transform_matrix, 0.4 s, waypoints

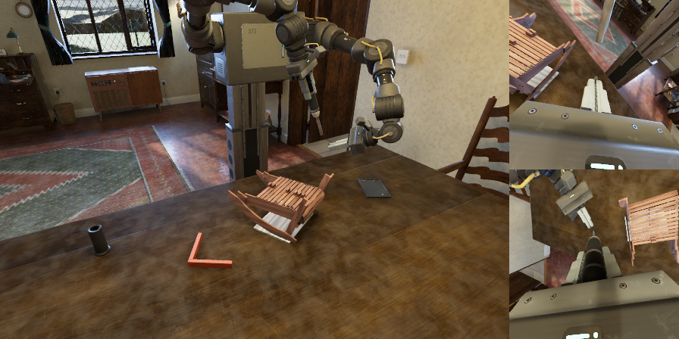R 472 0 433, 5 36 -93, 50 -81 -29, 31. L 490 104 224, -68 -60 -42, -72 66 23, 2. Base. Camera 1287 -552 657, -81 34 -47, 40 92 -2
right matrix: 0.863 0.504 0.047 0.472 0.456 -0.814 0.360 0.000 0.220 -0.289 -0.932 0.433; gripper: 0.031
left matrix: -0.141 -0.719 -0.680 0.490 -0.461 0.656 -0.598 0.104 0.876 0.229 -0.424 0.224; gripper: 0.002
base: 0.000 0.000 0.000

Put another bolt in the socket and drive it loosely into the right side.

right matrix: 0.862 0.504 0.046 0.466 0.456 -0.812 0.364 0.020 0.221 -0.293 -0.930 0.409; gripper: 0.000
left matrix: -0.110 -0.712 -0.693 0.488 -0.425 0.664 -0.615 0.097 0.898 0.227 -0.376 0.232; gripper: 0.000
